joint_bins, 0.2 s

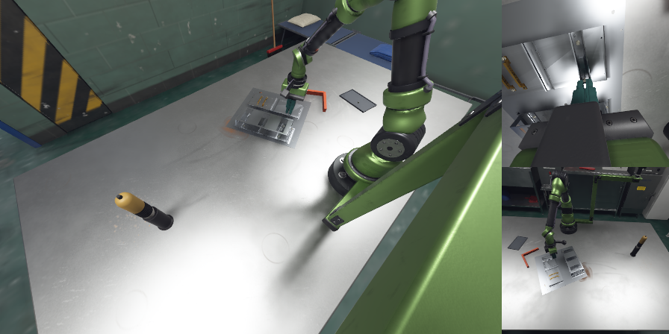R joints -4 27 -17 116 -1 44 34, 369 -71 38, 1 -2 -100, -90 -43 0, 5. Camera 31 455 531, 39 -35 -85, -66 -75 0

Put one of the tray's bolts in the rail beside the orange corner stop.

129 130 129 129 130 125 128 5
